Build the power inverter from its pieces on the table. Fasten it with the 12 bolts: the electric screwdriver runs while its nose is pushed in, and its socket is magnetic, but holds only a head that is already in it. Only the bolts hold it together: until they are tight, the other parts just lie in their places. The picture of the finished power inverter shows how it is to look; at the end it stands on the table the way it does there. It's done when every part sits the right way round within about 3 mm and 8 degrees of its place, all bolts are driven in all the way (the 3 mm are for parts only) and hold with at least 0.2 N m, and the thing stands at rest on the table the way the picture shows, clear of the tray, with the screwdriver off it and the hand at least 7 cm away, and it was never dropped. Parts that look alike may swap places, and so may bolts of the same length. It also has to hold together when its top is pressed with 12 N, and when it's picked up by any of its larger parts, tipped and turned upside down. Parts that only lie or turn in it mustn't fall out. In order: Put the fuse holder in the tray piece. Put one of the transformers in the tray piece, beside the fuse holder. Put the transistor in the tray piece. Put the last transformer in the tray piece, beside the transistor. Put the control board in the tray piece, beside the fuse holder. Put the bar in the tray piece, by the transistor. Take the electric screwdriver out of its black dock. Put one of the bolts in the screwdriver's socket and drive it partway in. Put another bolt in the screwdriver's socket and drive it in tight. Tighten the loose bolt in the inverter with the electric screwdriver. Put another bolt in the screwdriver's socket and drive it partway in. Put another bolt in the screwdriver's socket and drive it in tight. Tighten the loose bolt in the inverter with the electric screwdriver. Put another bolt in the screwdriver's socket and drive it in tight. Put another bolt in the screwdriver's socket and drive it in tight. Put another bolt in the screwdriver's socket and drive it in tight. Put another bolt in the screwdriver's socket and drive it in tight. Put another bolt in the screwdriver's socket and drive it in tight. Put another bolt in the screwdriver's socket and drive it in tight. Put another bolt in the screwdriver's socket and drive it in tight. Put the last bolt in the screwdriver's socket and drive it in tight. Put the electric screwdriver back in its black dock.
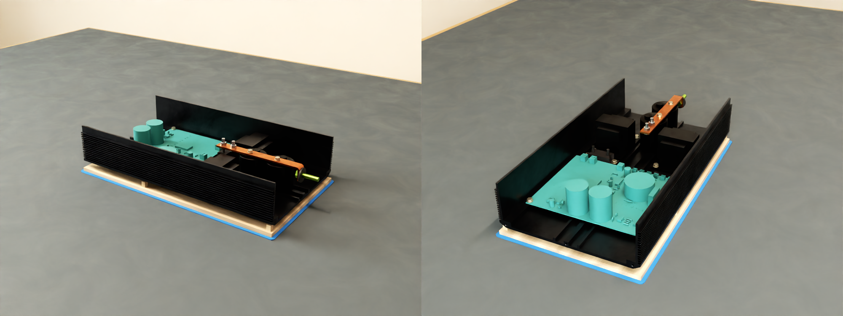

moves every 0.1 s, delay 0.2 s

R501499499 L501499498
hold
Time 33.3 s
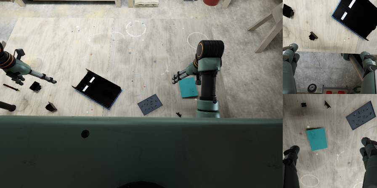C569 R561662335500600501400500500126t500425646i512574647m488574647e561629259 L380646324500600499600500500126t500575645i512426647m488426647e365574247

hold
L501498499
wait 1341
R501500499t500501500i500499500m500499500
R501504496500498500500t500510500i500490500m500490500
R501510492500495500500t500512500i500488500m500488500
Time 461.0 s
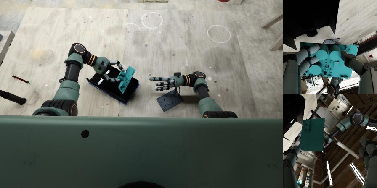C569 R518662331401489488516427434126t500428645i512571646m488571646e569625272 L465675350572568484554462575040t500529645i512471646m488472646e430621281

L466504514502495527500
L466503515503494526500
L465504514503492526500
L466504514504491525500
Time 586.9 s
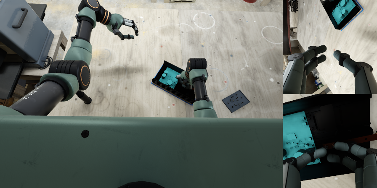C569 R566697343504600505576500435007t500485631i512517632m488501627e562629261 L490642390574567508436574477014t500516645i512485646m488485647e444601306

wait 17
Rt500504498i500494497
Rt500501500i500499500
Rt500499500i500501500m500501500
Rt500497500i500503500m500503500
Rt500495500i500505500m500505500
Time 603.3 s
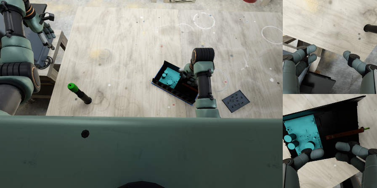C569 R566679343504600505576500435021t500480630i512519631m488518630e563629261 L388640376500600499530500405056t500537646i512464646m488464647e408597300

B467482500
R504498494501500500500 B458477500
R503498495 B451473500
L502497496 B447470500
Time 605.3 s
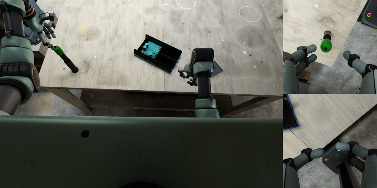C569 R565679344504600505576500435021t500480630i512519631m488518630e562629261 L388639376500600500530500405056t500537646i512464646m488464647e407597300

hold
hold
hold
hold
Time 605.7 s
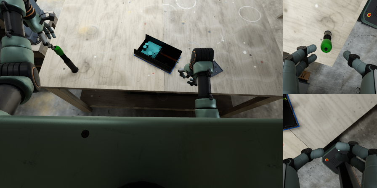C569 R566679344504600505576500435021t500480630i512519631m488518630e562629261 L388640376500600499530500405056t500537646i512464646m488464647e408597300

hold
hold
hold
hold
hold
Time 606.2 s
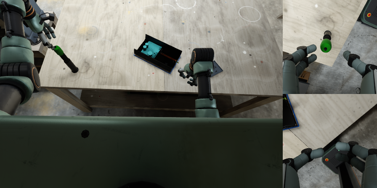C569 R566679344504600505576500435021t500480630i512519631m488518630e562629261 L388640376500600500530500405056t500537646i512464646m488464647e408597300

hold
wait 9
L500500499
L499503500500498500500
L498507501501496501500
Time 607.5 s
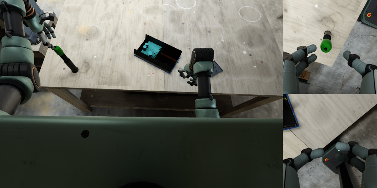C569 R566679344504600505576500435021t500480630i512519631m488518630e562629261 L388640376500600500530500405056t500537646i512464646m488464647e408597300

L497513503501494501500
L496519503500494500500
L497523502501495500500
L498527501501496501500
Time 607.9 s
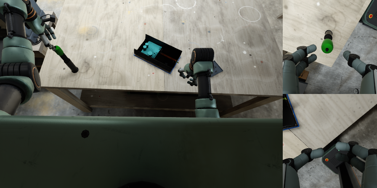C569 R566679344504600505576500435021t500480630i512519631m488518630e562629261 L387645378499600500537500407056t500537646i512464646m488464647e408596301

L499529499
L500529499
L501529499
L501527499
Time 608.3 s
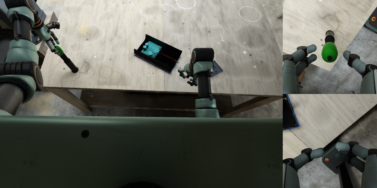C569 R566679344504600505576500435021t500480630i512519631m488518630e562629261 L386657378499600500541501409056t500537646i512464646m488464647e410597301

L501523498
L500519498
L500512499
L501505499
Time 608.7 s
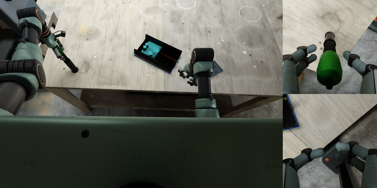C569 R566679344504600505576500435021t500480630i512519631m488518630e562629261 L386669378499600500541501409056t500537646i512464646m488464647e412595304

hold
hold
hold
hold
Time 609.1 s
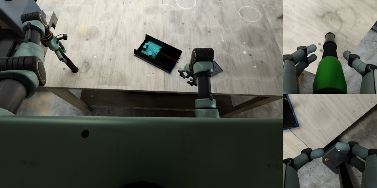C569 R566679344504600505576500435021t500480630i512519631m488518630e562629261 L386672379498600500541501409056t500537646i512464646m488464647e413594304

hold
L500498497
hold
L500498497
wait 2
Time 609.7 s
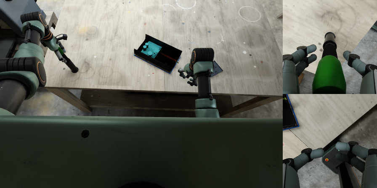C569 R566679344504600505576500435021t500480630i512519631m488518630e562629261 L386672378498600500541501409056t500537646i512464646m488464647e412595304

L501498498
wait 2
Lt500497500i500503500m500503500
L501500498t500495500i500505500m500505500
L501502498t500495500m500505500
L501502499t500495500i500505500m500505500
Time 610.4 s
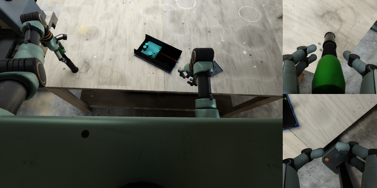C569 R566679344504600505576500435021t500480630i512519631m488518630e562629261 L385671378498600500541501409054t500536646i512465646m488465647e412595304

L501502499t500496499i500502500
L501503498t500493498i500505499m500506499
L501504498t500499500i500501500m500501500
L501504498
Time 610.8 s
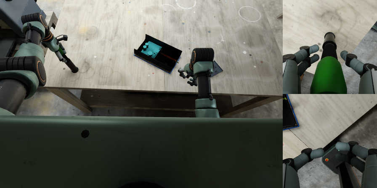C569 R566679344504600505576500435021t500480630i512519631m488518630e562629261 L385673378499600500541501409043t500530645i512470646m488470647e413594305

hold
L501504497
Lt500501500
hold
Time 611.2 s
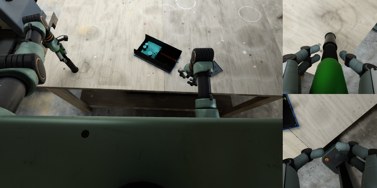C569 R565679344504600505576500435021t500480630i512519631m488518630e562629262 L385674379498600501541502409041t500529645i512471646m488471647e412593306

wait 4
Lt500495500i500504500m500505500
hold
Lt500495500i500504500m500505500
Lt500495500i500504500m500505500
Lt500495500i500504500m500505500
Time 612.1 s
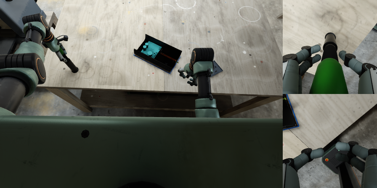C569 R565679344504600505576500435021t500480630i512519631m488518630e562629262 L385674379498600501541502409034t500526645i512474646m488475647e412593306

Lt500495500i500504500m500505500
Lt500501500i500504500m500505500
L500504497i500504501m500501500
Li500504500
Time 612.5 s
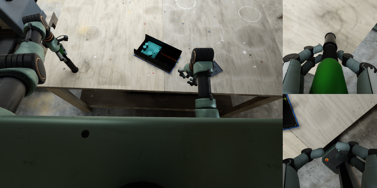C569 R565679344504600505576500435021t500480630i512519631m488518630e562629262 L385674379498600501541501409027t500523646i512479646m488480647e412593306

Li500505500
Li500506500
Lt500496499i500502499m500503499
Lt500483494i500512495m500514495
Lt500471487i500521490m500522491
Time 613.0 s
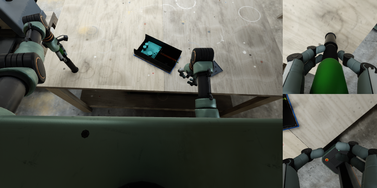C569 R565679344504600505576500435021t500480630i512519631m488518630e562629262 L385674379498600501541502409025t500524645i512483647m488481647e412593306

Lt500467483i500526488m500526488
Li500525488
L500502496t500468483i500526488m500526488
L500497497
L500493497
L500489497
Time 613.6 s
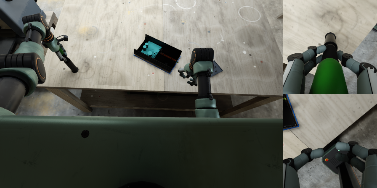C569 R565679344504600505576500435021t500480630i512519631m488518630e562629261 L385674379498600501541501409021t500521645i512484646m488483646e412593305

L501479497
L502468497
L502462498
L501463499
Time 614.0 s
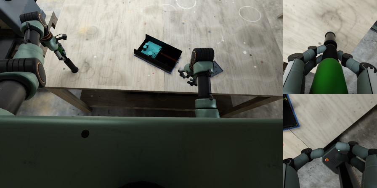C569 R566679343504600505576500435021t500480630i512519631m488518630e563629260 L386668378498600500541501409021t500522645i512485646m488483646e411597301

L501462500
L501461499
L501460498
L501463498
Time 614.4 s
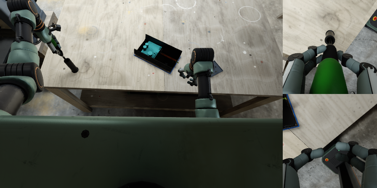C569 R566679344504600505576500435021t500480630i512519631m488518630e562629261 L386653378498600501541501409021t500522645i512485646m488483646e409597300

L501472498
L501487499
hold
hold
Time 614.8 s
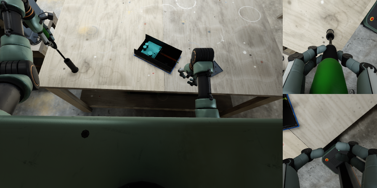C569 R566679344504600505576500435021t500480630i512519631m488518630e562629261 L386640378498600501541501409021t500521645i512485646m488483646e407595301

hold
L501497498
hold
hold
hold
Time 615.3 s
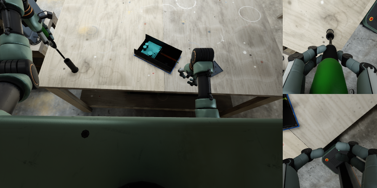C569 R566679344504600505576500435021t500480630i512519631m488518630e562629261 L386640378499600500541501409021t500521645i512485646m488483646e408595301

hold
Li500526487
hold
hold
hold
hold
hold
hold
hold
hold
hold
hold
hold
hold
hold
Lt500468484
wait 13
R503500499500498500500t500505500i500495500m500495501 L501495498
R510501499499492500500 L501488498
R521502501498484500500t500505500i500495500m500495500 L501480498
